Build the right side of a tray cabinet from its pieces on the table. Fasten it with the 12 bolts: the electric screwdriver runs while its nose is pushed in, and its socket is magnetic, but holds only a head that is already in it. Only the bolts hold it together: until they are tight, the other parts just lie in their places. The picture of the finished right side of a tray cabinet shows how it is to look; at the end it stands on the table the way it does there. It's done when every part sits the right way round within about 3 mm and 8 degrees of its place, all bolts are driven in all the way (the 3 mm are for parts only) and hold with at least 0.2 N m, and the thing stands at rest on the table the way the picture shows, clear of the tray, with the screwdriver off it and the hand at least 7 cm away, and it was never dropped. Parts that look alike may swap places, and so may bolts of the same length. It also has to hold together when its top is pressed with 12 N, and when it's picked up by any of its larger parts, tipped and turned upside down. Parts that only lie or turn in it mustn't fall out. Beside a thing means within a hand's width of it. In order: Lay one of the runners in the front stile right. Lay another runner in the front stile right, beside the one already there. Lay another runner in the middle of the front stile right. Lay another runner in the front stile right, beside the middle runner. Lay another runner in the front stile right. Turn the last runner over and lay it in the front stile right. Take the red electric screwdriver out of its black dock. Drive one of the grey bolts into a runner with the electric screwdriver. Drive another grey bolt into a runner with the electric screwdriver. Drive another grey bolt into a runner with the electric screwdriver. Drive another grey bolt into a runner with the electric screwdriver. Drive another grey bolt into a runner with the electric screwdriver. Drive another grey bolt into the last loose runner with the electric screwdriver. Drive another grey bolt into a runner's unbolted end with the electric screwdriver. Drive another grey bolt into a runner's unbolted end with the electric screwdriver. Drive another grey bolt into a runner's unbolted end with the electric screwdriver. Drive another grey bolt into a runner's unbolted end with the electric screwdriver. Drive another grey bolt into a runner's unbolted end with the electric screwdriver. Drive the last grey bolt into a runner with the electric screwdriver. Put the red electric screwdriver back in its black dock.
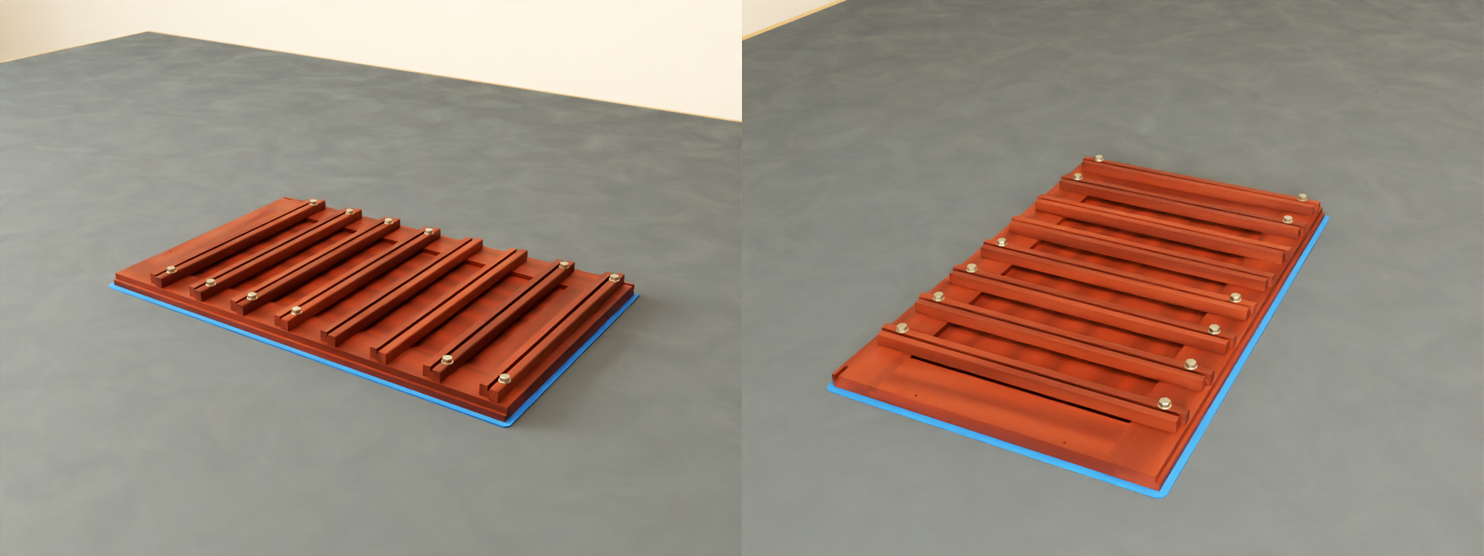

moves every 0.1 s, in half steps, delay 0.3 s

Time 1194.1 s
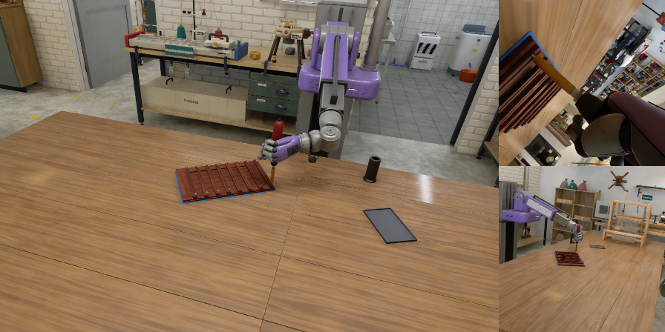C531 R514630500415510552450517415000t536564603i519532574m505529574r492526568l480528565e574608521

Ri501498496
R499504501
Rr500500498
hold
hold
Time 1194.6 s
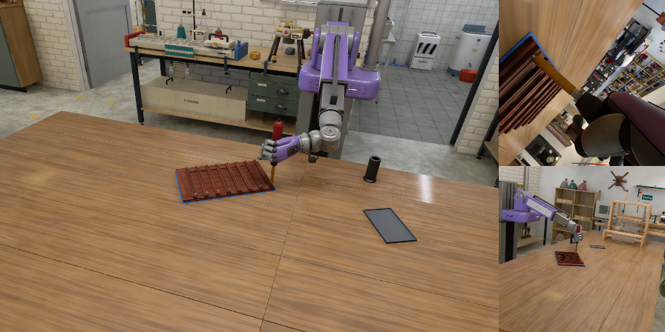C531 R514631500415510552450517415000t536564603i519531574m505529574r492525569l480528565e574608521

hold
R499504501i501499496
hold
hold
hold
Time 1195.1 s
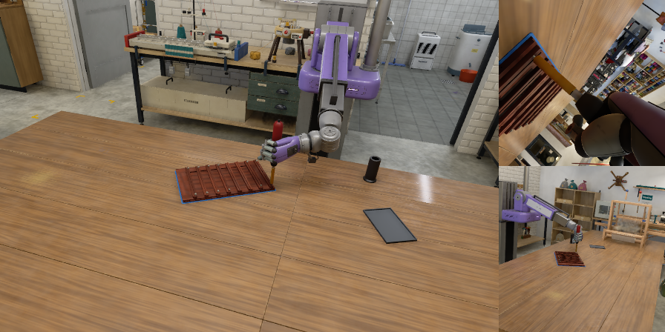C531 R514631500415510552450517415000t536564603i519531574m505529574r492526568l480528565e574609521

Rr499501498
R499504501
hold
Ri501500496
hold
